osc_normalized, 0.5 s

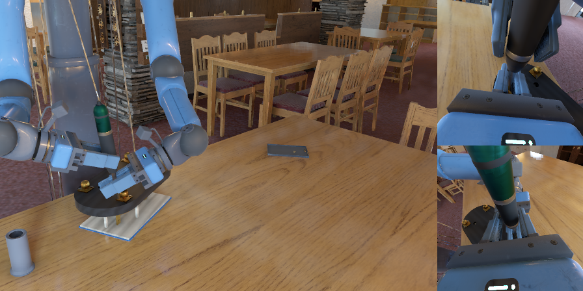R 520 -124 211, 12 92 -36, 99 -14 -3, 37. L 515 -136 136, -20 -89 -41, -98 21 4, 14. Base. Camera 1291 -403 573, -74 55 -38, 58 81 3

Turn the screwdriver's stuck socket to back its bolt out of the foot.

[0.034, 0.010, 0.003, -0.024, 0.086, 0.000, 0.22, 0.012, -0.004, -0.002, -0.004, -0.001, 0.128, 1.00, 0.000, 0.000, 0.000]
